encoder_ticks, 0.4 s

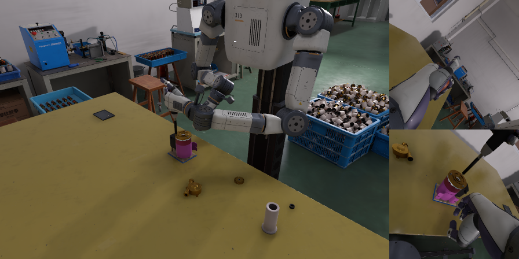R joints -10 28 -59 128 -32 -94 80, 272 -107 81, 0 0 -100, 94 -35 0, 5, tips 18 33 106, 18 61 108, 6 44 74, -10 40 66, -21 39 59. L joints 17 8 -42 91 109 -51 5, 378 -164 302, -65 -76 9, -76 64 -9, 0, tips 66 -95 80, 22 -47 81, 5 -44 79, -12 -37 74, -29 -43 74. Torso joints 810. Base. Camera 1029 655 712, -59 -63 -50, -73 69 -2
1932,2366,1374,3508,1684,979,2960,5,18,33,106,18,61,108,6,44,74,-10,40,66,-21,39,59,2245,2138,1570,3085,3294,1472,2099,0,66,-95,80,22,-47,81,5,-44,79,-12,-37,74,-29,-43,74,810,0,0,2048

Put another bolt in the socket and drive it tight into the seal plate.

1932,2366,1374,3508,1684,979,2960,5,17,33,106,17,61,108,6,44,74,-10,40,66,-21,39,59,2247,2138,1569,3079,3294,1468,2093,0,64,-95,80,22,-47,77,5,-45,76,-12,-38,70,-29,-43,74,810,0,0,2048
